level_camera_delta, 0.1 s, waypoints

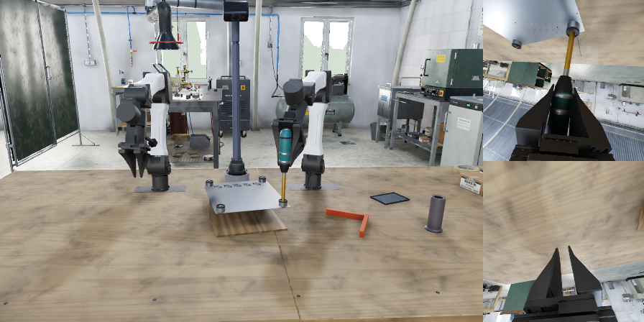R -328 363 1134, -2 93 -37, 100 0 -5, 18. L 126 293 1030, -30 60 -74, 92 0 -38, 33. Camera 502, 0 27 96, 100 0 0

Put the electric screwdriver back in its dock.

R501500499499498500501 L504500508492500504490
